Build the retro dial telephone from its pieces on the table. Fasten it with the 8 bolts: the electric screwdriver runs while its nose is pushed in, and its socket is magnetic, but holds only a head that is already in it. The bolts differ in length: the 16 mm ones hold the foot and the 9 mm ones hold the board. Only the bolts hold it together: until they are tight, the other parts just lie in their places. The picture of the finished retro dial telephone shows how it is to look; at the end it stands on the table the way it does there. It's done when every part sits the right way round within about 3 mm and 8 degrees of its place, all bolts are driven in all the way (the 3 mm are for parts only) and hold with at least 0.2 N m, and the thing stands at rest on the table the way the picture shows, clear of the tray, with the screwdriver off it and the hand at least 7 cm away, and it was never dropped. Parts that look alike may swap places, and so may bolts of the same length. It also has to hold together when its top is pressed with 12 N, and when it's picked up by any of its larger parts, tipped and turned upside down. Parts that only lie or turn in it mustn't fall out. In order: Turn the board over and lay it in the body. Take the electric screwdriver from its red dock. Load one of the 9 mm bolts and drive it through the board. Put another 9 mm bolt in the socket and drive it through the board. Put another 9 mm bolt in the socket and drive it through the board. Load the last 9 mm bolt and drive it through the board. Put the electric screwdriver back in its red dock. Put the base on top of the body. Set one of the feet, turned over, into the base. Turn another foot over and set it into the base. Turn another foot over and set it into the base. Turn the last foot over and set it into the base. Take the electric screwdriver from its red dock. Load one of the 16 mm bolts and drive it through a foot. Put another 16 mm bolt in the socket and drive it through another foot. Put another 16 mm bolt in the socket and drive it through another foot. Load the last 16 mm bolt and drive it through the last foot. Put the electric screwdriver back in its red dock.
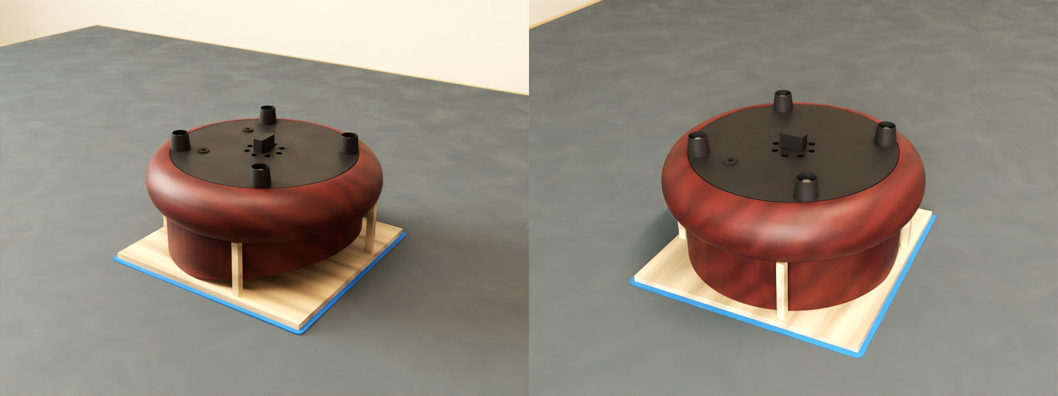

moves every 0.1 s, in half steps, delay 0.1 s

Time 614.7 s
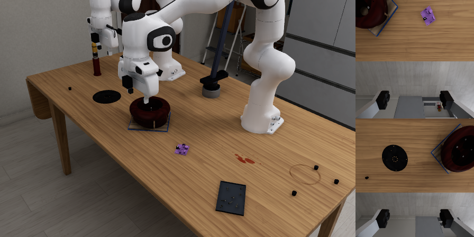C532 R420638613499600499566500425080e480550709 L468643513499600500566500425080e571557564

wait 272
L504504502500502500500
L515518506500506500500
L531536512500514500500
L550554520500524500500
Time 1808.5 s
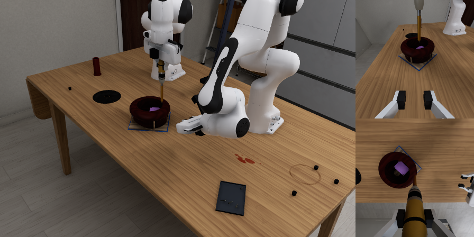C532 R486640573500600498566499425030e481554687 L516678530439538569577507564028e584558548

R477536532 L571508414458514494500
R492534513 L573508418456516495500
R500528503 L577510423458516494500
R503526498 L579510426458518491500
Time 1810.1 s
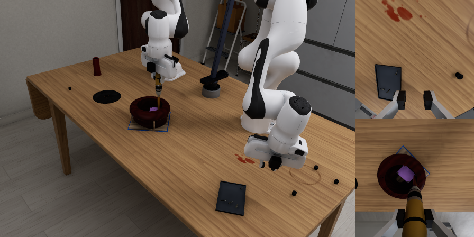C532 R484658579499600499566500425030e480555686 L588690471488598513597514481028e596556548

L596536465477520482500
L591540475484514489500
L579542486492506493500
L555540494
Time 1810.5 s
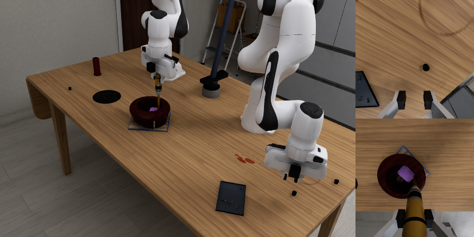C532 R484658579499600499566500425030e480555686 L607698465499600500595501468028e599560540

L528536497
L509524498
hold
hold
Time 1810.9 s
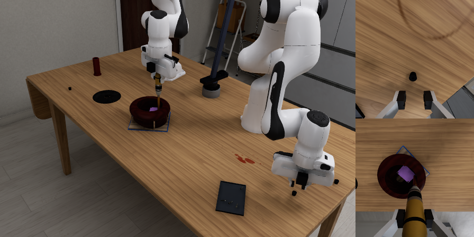C532 R484658579499600499566500425030e480555686 L613704464500600500595500468028e600564534

hold
L500500500
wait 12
R499502498
R499504498
R499504498
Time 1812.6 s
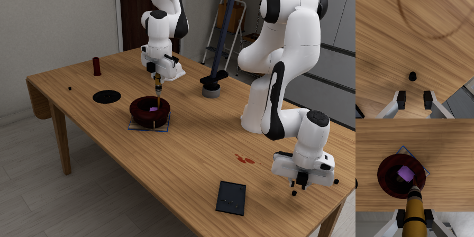C532 R484658578499600499566500425030e479555686 L613704464500600500595500468028e600564534

R500502497
hold
hold
hold
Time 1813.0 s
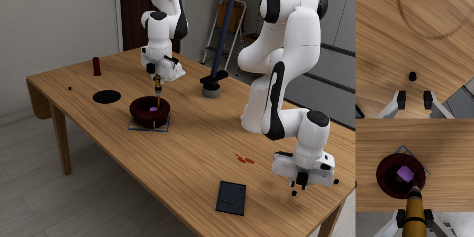C532 R484659578499600499566500425030e479555685 L613704464500600500595500468028e600564534

hold
hold
hold
R500500500
hold
R500502500
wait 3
R500500500
hold
hold
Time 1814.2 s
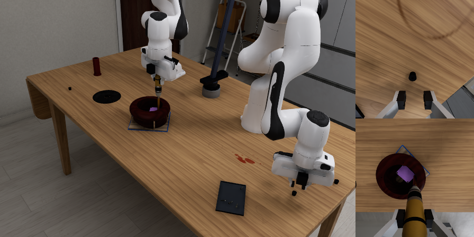C532 R484659578499600499566500425030e479555685 L613704464500600500595500468028e600564534

R500500500
hold
hold
R500500500
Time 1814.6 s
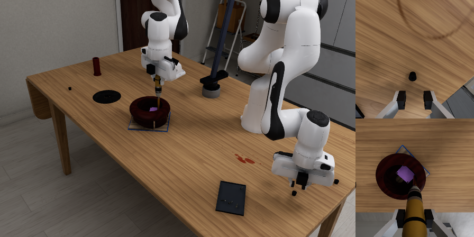C532 R484660578499600499566500425030e479555685 L613704464500600500595500468028e600564534

hold
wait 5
R503498500
R503500500
R501500502
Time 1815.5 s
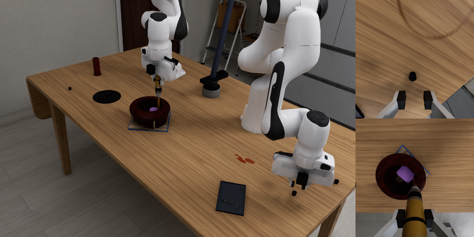C532 R484660578499600499566500425030e479555685 L613704464500600500595500468028e600564534

hold
R498498501
R497500500500500500500
hold
